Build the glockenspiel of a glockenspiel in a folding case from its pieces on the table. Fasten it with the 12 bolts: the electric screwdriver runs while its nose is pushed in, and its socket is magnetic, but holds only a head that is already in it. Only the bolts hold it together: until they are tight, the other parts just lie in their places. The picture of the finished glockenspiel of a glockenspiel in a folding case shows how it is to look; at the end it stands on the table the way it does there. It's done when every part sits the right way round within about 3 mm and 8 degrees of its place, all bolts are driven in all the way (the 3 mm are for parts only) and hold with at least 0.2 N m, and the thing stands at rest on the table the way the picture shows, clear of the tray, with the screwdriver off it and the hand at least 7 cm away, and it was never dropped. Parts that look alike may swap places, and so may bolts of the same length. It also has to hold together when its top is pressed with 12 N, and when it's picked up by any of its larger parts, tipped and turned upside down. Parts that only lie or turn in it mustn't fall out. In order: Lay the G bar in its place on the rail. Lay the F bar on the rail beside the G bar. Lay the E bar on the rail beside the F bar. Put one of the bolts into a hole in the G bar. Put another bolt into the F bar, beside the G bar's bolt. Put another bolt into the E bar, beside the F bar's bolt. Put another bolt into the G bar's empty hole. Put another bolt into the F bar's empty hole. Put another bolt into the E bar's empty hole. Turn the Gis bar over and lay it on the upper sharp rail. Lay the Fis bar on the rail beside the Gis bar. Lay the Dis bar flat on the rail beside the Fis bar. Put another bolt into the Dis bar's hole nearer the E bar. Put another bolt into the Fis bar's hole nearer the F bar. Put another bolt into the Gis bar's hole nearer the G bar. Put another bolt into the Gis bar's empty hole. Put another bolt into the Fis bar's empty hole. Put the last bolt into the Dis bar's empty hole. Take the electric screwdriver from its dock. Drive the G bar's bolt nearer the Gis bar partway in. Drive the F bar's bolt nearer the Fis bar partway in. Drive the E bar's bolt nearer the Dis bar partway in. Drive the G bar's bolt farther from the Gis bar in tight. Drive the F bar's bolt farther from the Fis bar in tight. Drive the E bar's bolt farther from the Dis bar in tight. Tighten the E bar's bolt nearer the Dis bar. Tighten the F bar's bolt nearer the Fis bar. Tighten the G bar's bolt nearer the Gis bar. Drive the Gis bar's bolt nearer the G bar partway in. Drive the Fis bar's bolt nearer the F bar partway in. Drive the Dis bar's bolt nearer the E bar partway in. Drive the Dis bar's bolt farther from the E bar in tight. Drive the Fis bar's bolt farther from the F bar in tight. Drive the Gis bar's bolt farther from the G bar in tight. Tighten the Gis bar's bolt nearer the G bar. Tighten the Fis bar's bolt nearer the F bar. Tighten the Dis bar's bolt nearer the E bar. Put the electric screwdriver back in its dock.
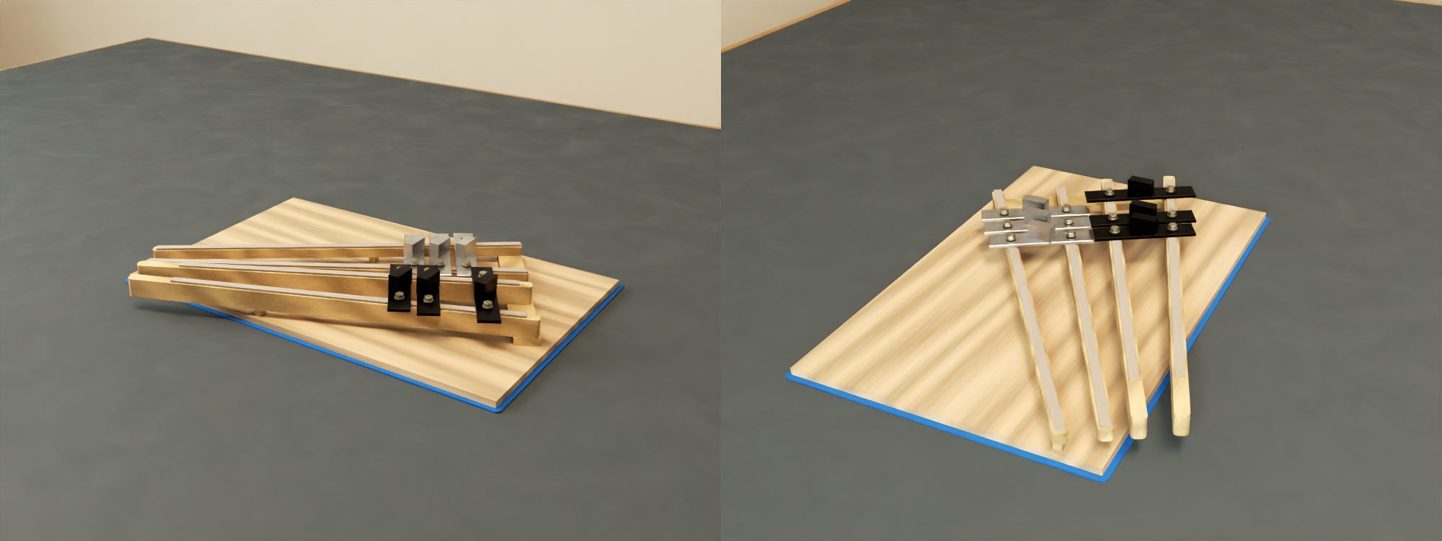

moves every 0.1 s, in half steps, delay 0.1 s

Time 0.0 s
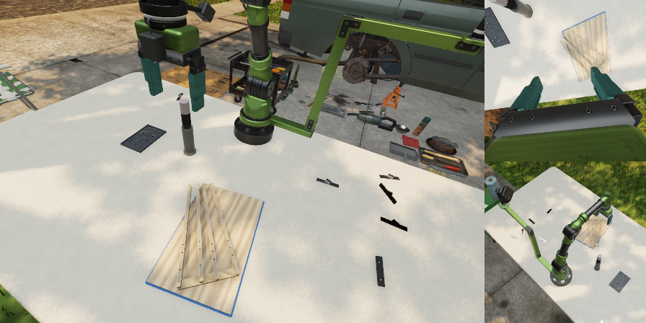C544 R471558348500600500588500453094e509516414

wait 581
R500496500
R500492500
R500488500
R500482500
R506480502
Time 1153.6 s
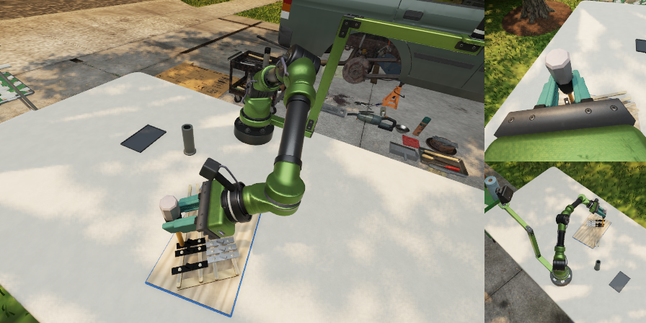C544 R471598305413549505500490599029e536546375

R500510500
hold
R500508500
hold
hold
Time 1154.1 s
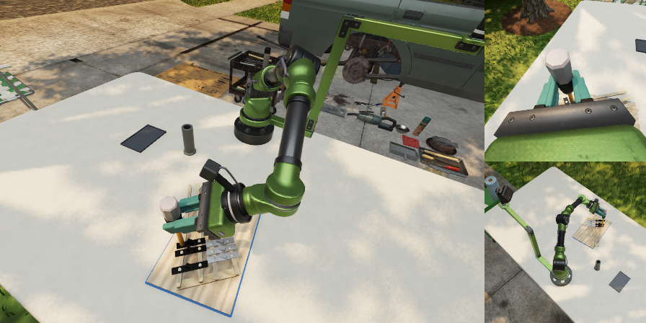C544 R471598305413549505500489599029e536546375

hold
hold
hold
hold
hold
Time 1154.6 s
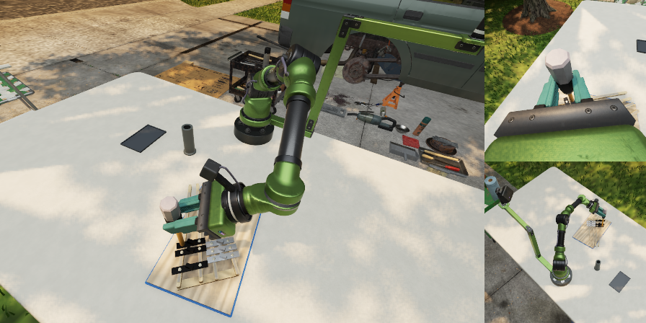C544 R471598305413549504499489599029e536546375

hold
R500508497498502499500
hold
R498508503494500498500
R501510508490500500500
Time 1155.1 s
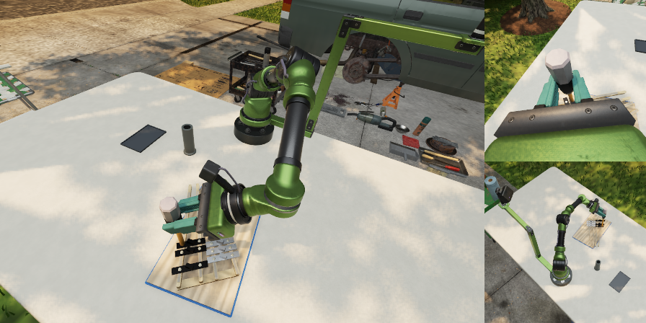C544 R471599305413549506500488599029e535547374

R499512512488500499500
R499512512488500499500
R499512514488500499500
R499512514488500499500
R498514509
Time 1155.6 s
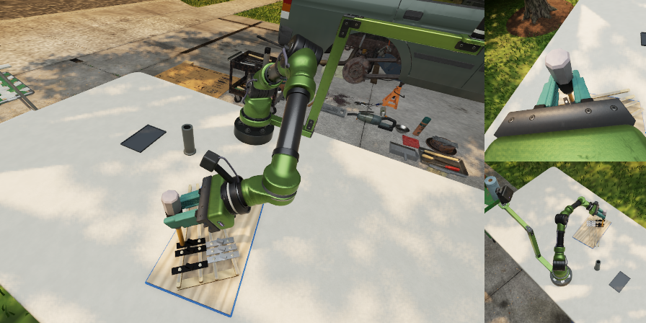C544 R471599308414550501499498600029e536542378

hold
R500516500
hold
R499516502
hold
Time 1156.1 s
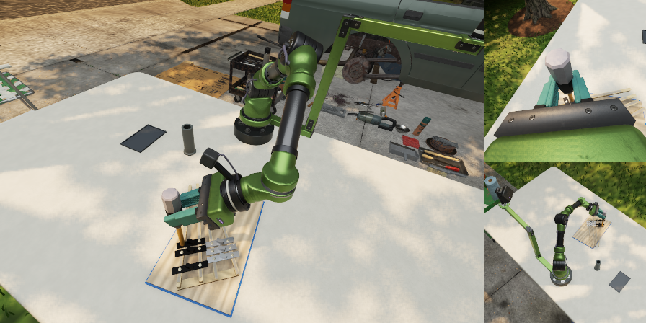C544 R470599309414551500500499600029e536541379

hold
hold
hold
R500516500
hold
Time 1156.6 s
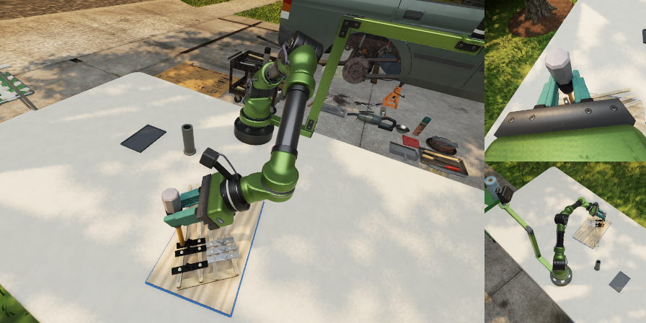C544 R470599309414551500500500600029e536540379

hold
hold
hold
R499514502
hold
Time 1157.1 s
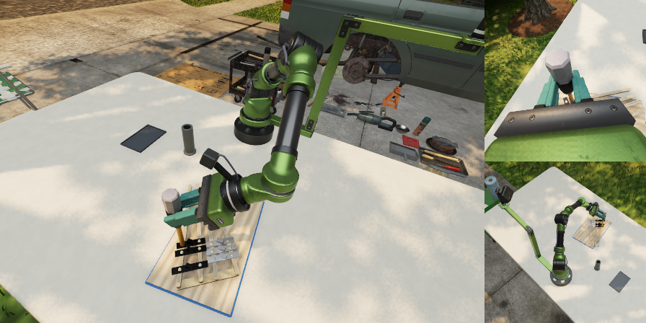C544 R470600309414551500500499600029e536541379

hold
hold
hold
R500514500
hold
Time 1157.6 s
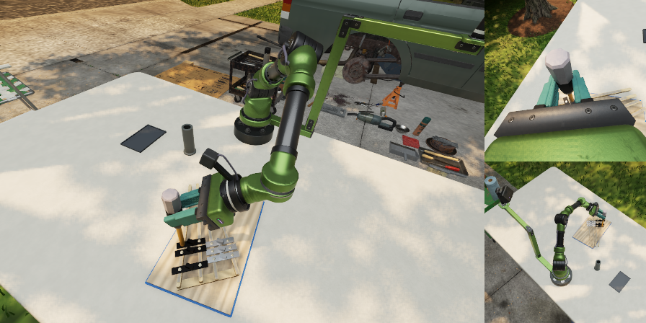C544 R470600309414551500500500600029e536541379

hold
hold
hold
hold
hold
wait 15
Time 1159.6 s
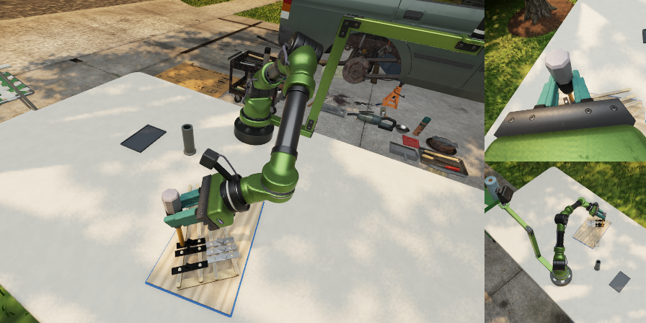C544 R470600309414551500500499600029e536541379

hold
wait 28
R499510502
R499502502
R500490500
R503482502
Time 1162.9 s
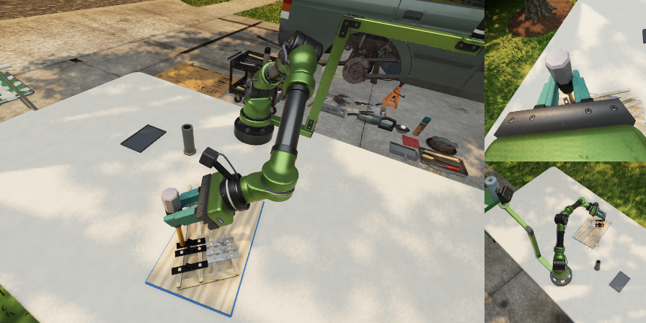C544 R470599309414551500500500600029e536540379

R512476504
R523474506
R535486507
R538496510
R532504507
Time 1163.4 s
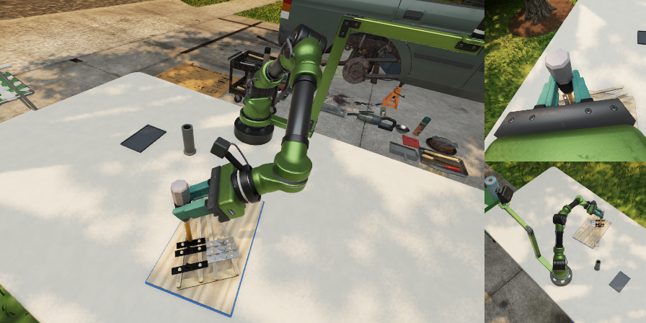C544 R476595311414551500500500600029e538538382

R522508504
R513508503
R504506501
hold
hold
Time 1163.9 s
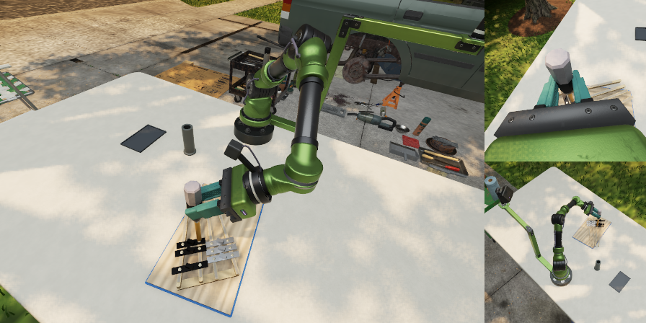C544 R480597312414551500500500600029e541537383

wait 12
R500500500
R500502500
R500504500
R500506500
R500506500
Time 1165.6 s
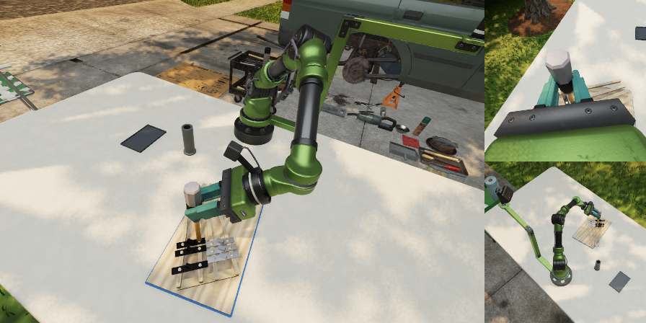C544 R480597312414551500500500600029e541538382

R502508501
R502508501
R500512500
R500512500
hold
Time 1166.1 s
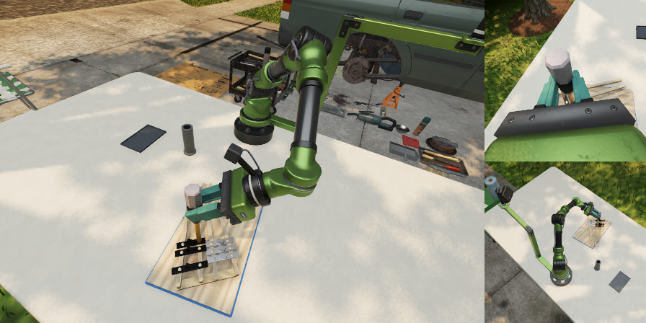C544 R480599311414551500500500600029e541538382

hold
hold
hold
hold
hold
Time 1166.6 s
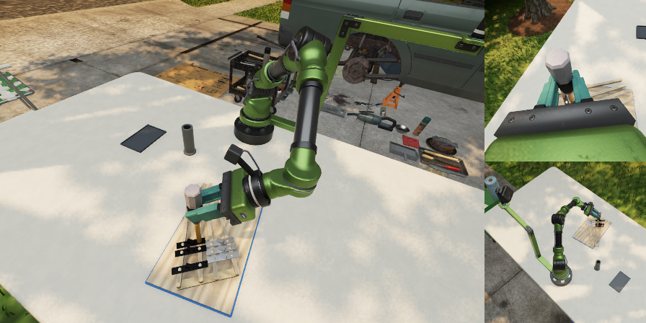C544 R480599311414551500500500600029e541538382

hold
hold
Re490498500
hold
hold
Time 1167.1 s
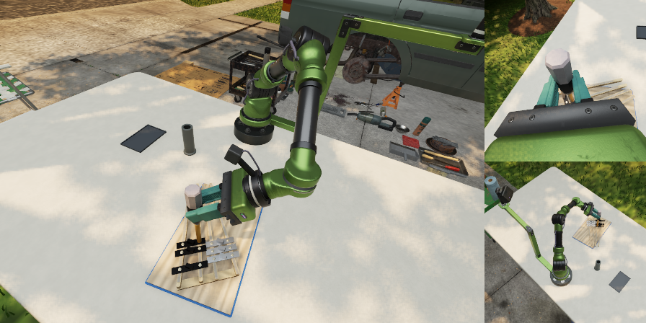C544 R480599311414551500500500600029e540538382

hold
hold
R500510500
R500512500
R500512500
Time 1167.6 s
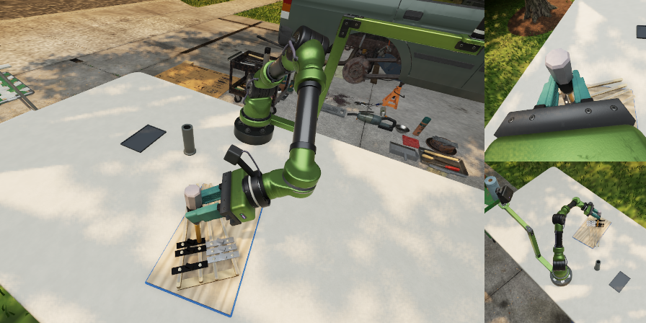C544 R480599311414551500500500600029e540538382

R502512501
R502512501
R500514500
hold
R499514502
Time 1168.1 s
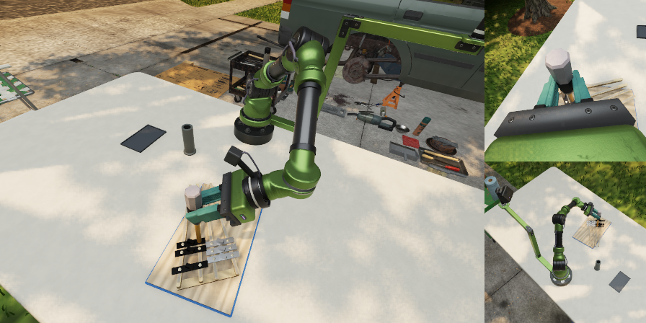C544 R480600311414551500500499600029e540538382

hold
hold
hold
R500514503
hold
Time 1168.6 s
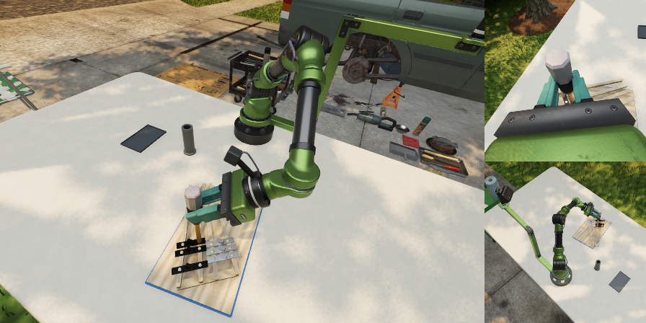C544 R480600311414551499499500600029e540538382

R500514500
hold
hold
hold
hold
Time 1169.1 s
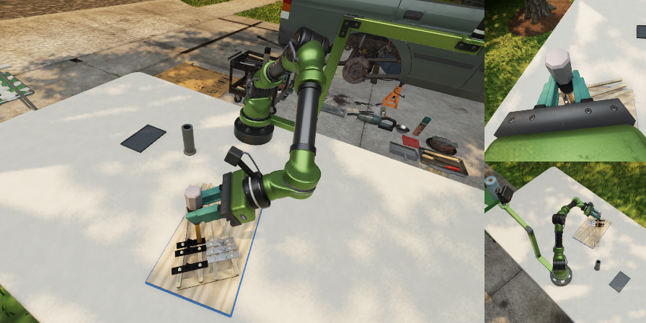C544 R480600311414551500500499600029e540539381

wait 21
R499510502
R499502502
R500490500
R500480497
R501476488
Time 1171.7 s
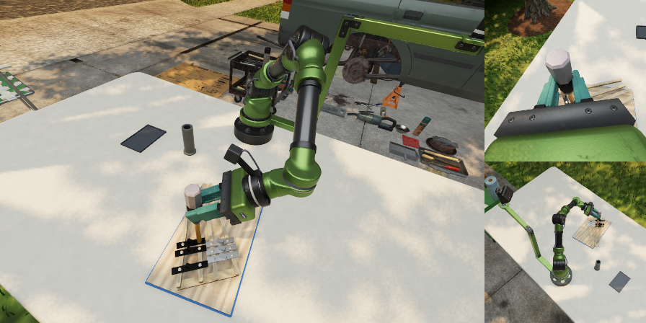C544 R480599311414551500500500600029e539538382

R504478482
R506494479
R505504481
R501506488
R500506497
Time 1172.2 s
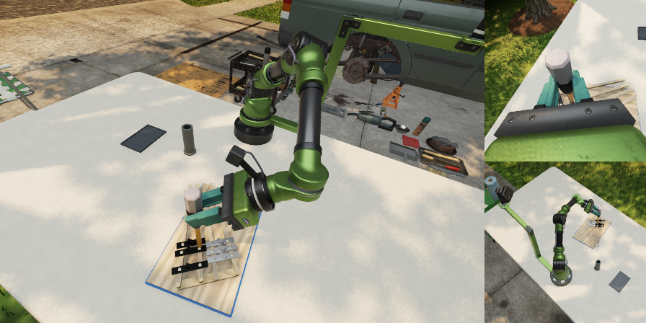C544 R481596307414551500500500600029e539540380

hold
hold
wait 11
R500500500
R498502499
R498504499
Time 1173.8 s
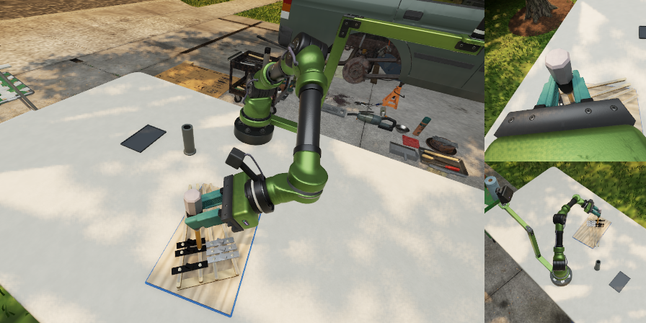C544 R481597307414551500500500600029e539541379

R501504498
R503506500
R500508500
R500508500
R500508500
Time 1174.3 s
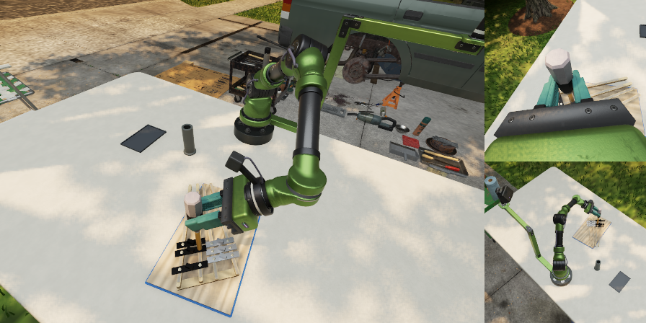C544 R481598307414551500500500600029e539542379

R500510500
hold
hold
hold
hold
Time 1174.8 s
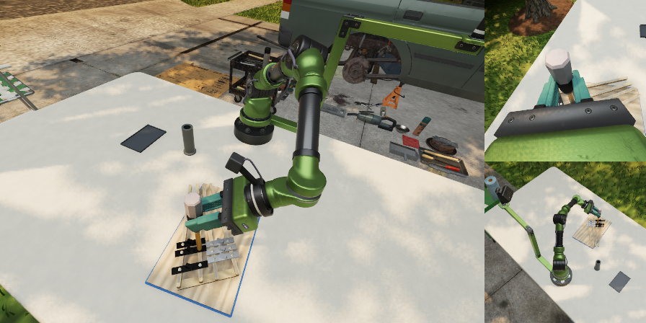C544 R481599307414551500500500600029e539542379

hold
hold
hold
hold
hold
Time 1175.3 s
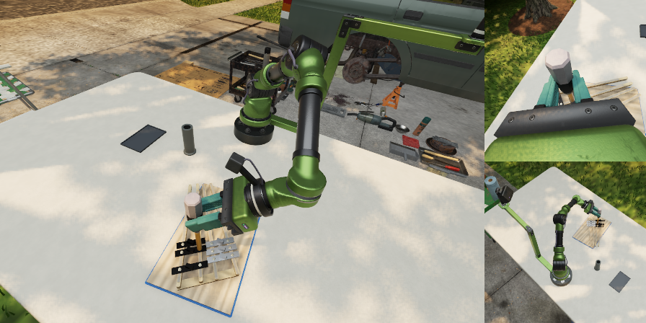C544 R481599307414551500500499600029e539542379

hold
hold
hold
hold
R500508500
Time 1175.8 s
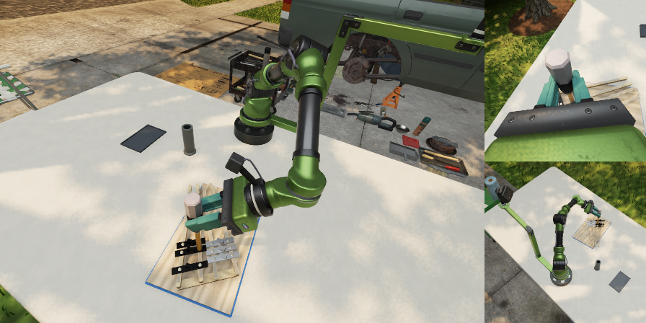C544 R481599307414551500500500600029e539542379

R500510500
R500512500
R500512500
R499512502
R499512502
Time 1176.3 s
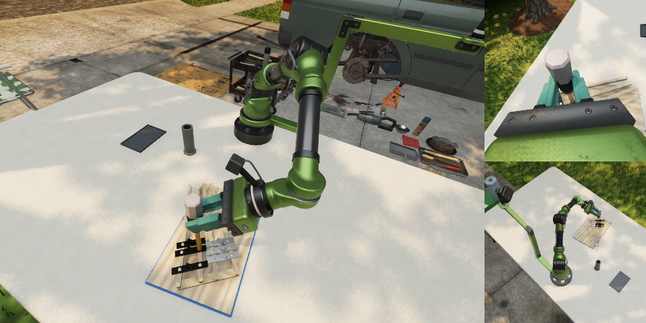C544 R481600307414551500500499600029e539542378

R500512500
R500514500
hold
R499514502
hold
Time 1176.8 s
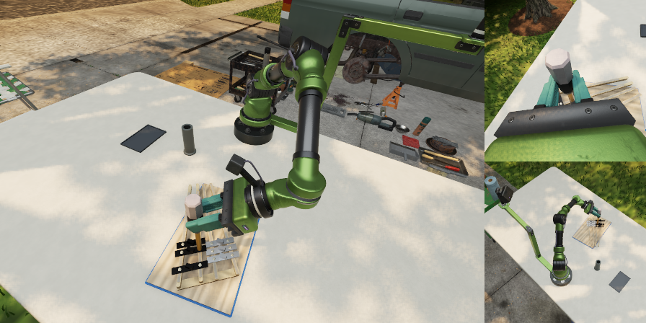C544 R481600307414550500500499600029e539542378

hold
hold
hold
hold
hold
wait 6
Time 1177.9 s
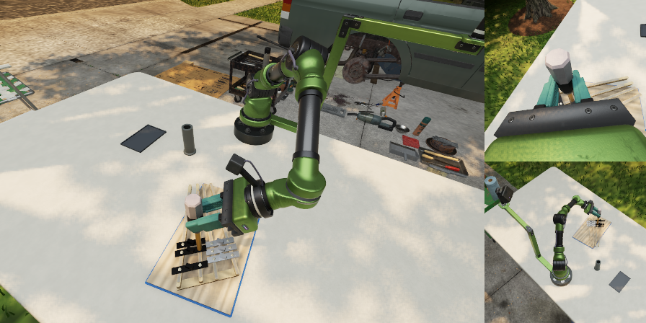C544 R481600307414550500500499600029e539542378

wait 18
R499510502
R499504502
R500494500
R498482499
R501478493
R502470481
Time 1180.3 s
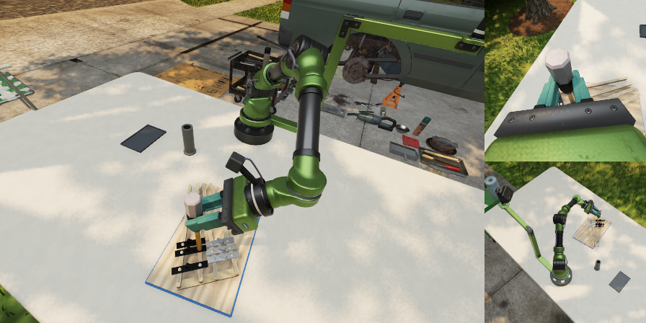C544 R481598307414551500500500600029e539542379

R505482471
R507492462
R507504465
R503510474
R501510486
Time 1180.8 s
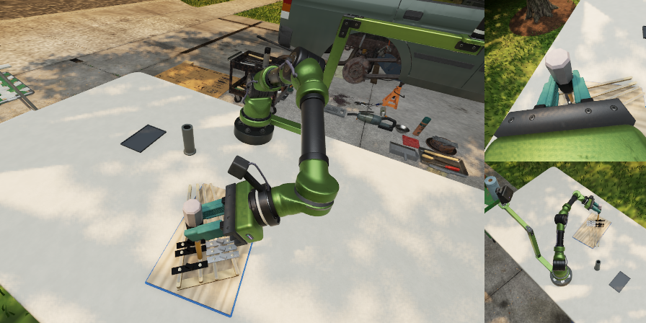C544 R482595299414551500500500600029e538548374

R502506494
R501502498
hold
hold
R500500500
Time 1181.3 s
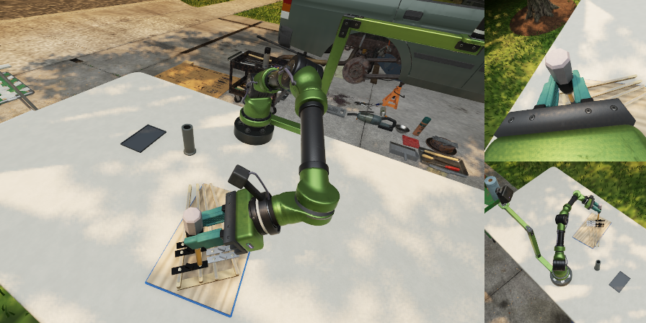C544 R483597297414551500500500600029e538550373

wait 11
R502500501
R502502501
R501504498
R500506500
R500508500
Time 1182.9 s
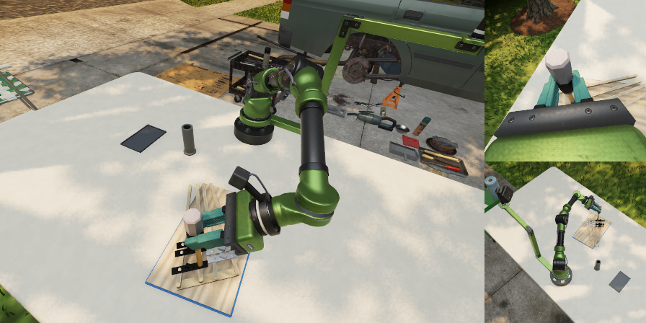C544 R483598297414551500500500600029e538551373

R500508500
R502508501
R502512501
hold
R500510500
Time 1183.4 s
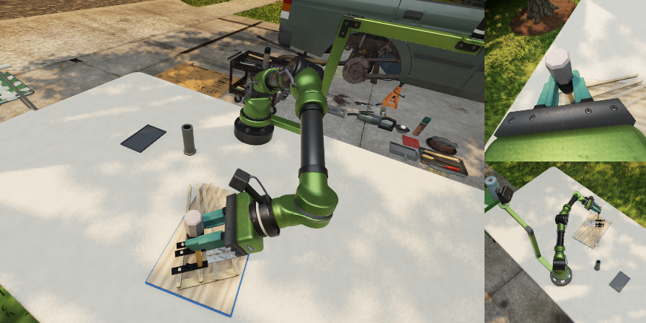C544 R483599297414550500500500600029e538551372

hold
hold
hold
hold
hold
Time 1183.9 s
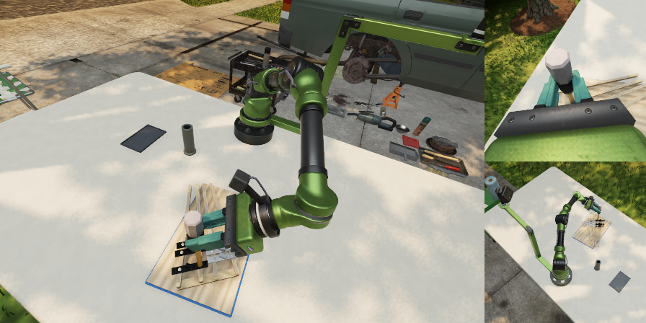C544 R483599297414550500500500600029e538551372

hold
hold
hold
hold
hold
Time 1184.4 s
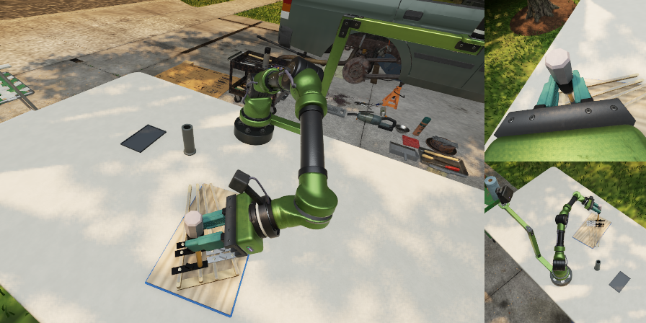C544 R483599297414550500500499600029e538551372

hold
hold
R499510502
R499512502
R500512500
R500514500
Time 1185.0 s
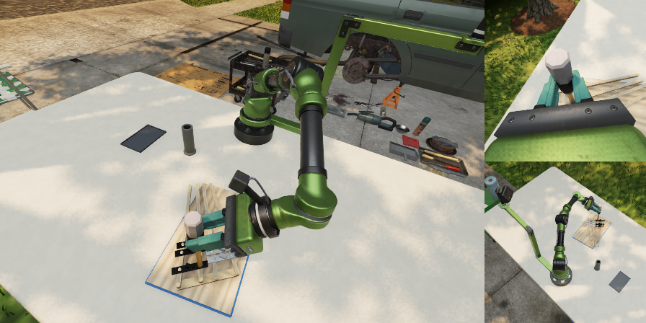C544 R483599297414551499499499600029e538551372

R500514503
R499514502
hold
R499516502
hold
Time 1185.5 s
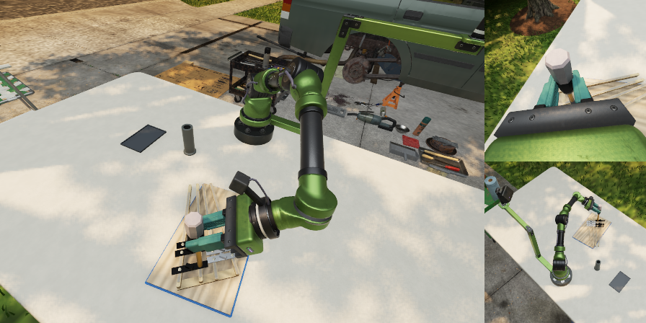C544 R483600297414550500500500600029e538552372

hold
hold
R499518502
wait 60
R499516502
R499512502
R499504502
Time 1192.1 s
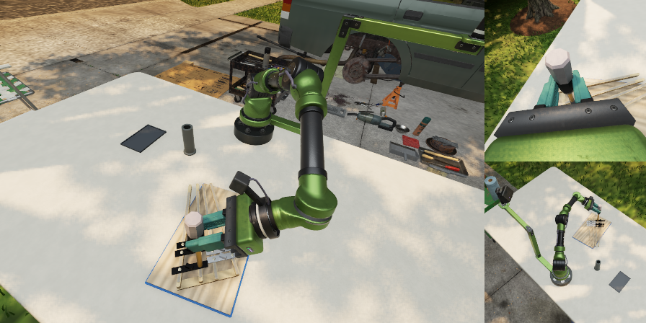C544 R483600297414550500500500600029e538552372

R499492502
R499478504
R497466510
R493454525501502498500
R489460543500504500500
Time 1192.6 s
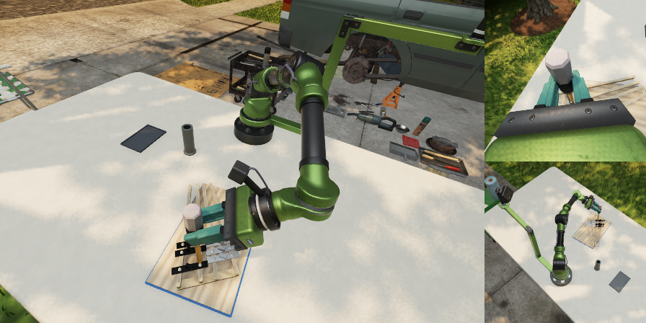C544 R482594299414551500500500600029e538549374

R484462559500506500500e511446541
R482466578500508500500
R484468589500510500500
R481468592500510500500
R480466591502510501500
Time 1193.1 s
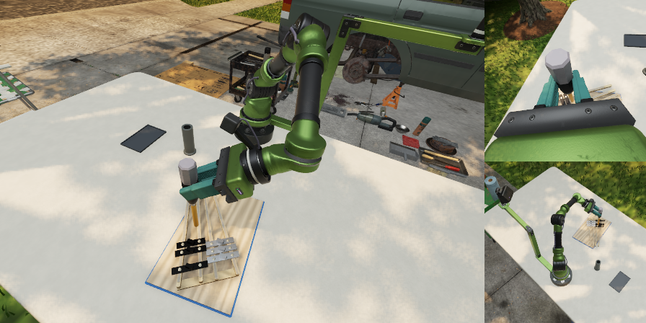C544 R478585318414551505506500600029e540533386

R481466589502512501500
R480466591500512500500
R480470594500512500500e473456567
R480474594502514501500
R482480595500516503500
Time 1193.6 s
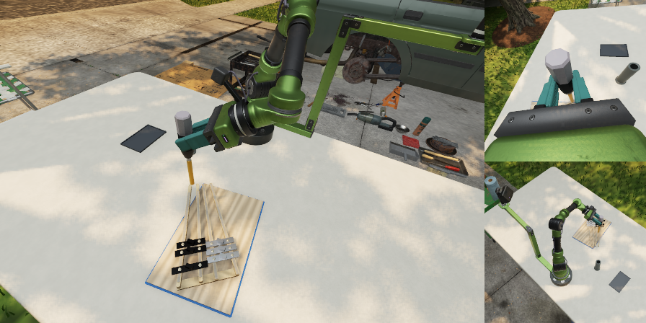C544 R472577343415551514516500599029e535519405

R478488597500516500500e465472564
R479494595500518500500
R476496596500520500500
R474498589502520501500
R466500585502522501500
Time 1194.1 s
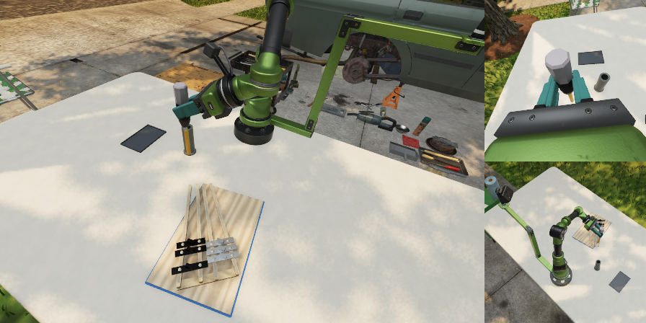C544 R466574369418551527531500595029e527512421

R457500581500524500500
R458500576500524500500
R469500575502524501500
R485498574500522503500
R500498571499518502500
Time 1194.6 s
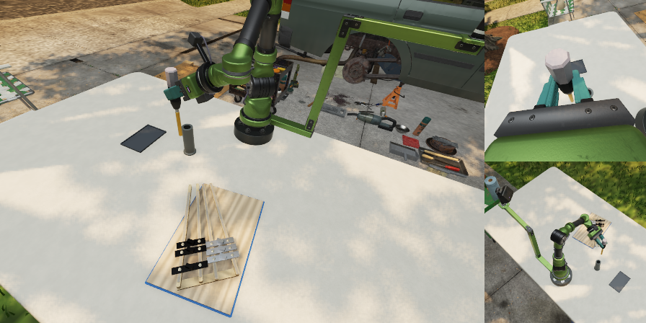C544 R457575391426551544551500586029e522511430

R510502559500514500500
R514508547500510500500
R514516534
R510528520
R505540509
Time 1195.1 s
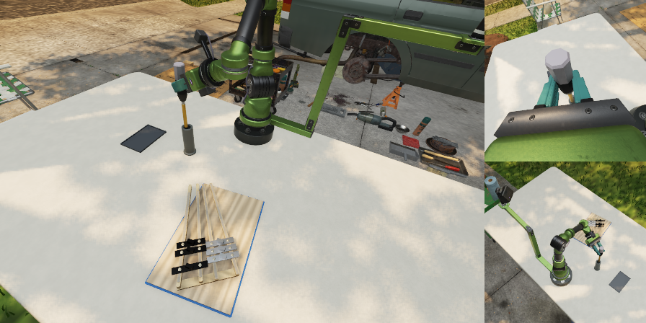C544 R459578404430551550559501581029e519510440

R502548504
R502552501
R501554498
R501554498
R500550500
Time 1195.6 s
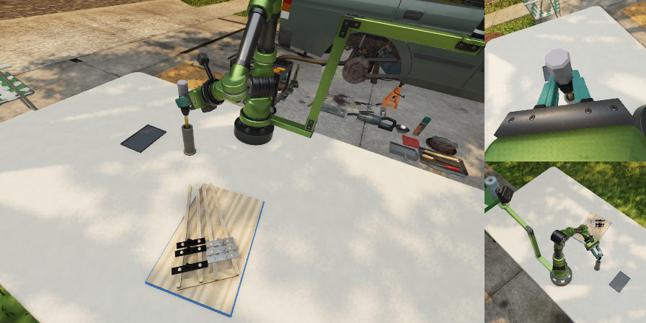C544 R459592405430550551559501581029e522511431

R500544500
R501536498
R501526498
R500516500
R500506500
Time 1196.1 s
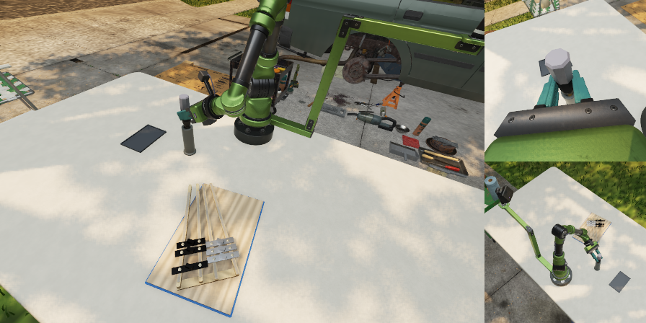C544 R459602405430551550559501581029e524513419

R500502500
hold
hold
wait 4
R500502500
R500504500
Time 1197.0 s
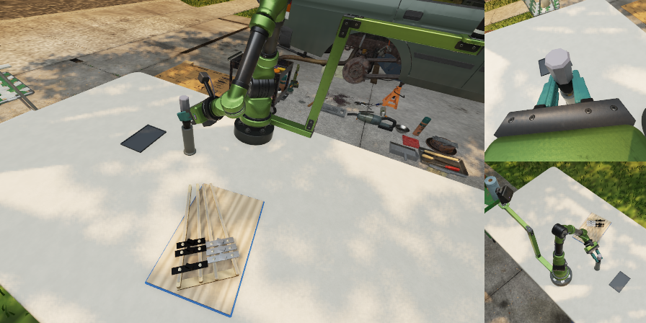C544 R459603405430551550559501581029e524513418

R500506500
R500506500
R500506500
R500506500
R502504501
